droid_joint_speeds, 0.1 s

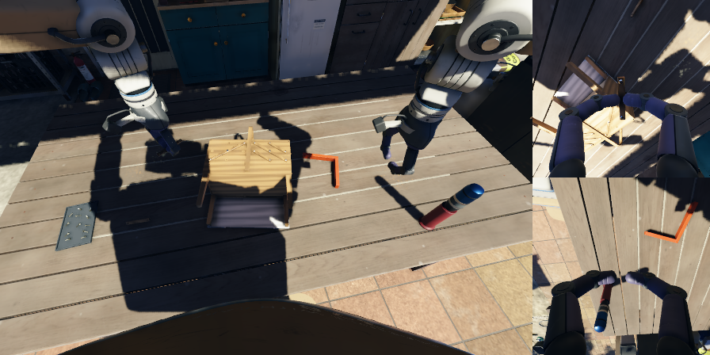R joints 113 34 -117 97 -73 16 148, 419 -287 250, 0 0 -100, 100 5 0, 11, tips 0 -14 130, 0 14 130. L joints 109 20 -120 76 -71 22 14, 469 245 241, 0 1 -100, 67 74 0, 3, tips 0 11 129, 0 -9 130. Torso joints 563. Base. Head 0 55. Camera 92 -1 661, 57 0 -82, 0 -100 0

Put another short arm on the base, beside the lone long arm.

[0.00, 0.00, 0.00, 0.00, 0.00, 0.00, 0.00, 0.91, 0.000, 0.000, 0.000, 0.000, 0.000, 0.000, 0.00, 0.00, 0.00, 0.00, 0.00, 0.00, 0.00, 1.00, 0.000, 0.000, 0.000, 0.000, 0.000, 0.000, 0.000, -0.002, -0.057, -0.48, 0.00, 0.00]
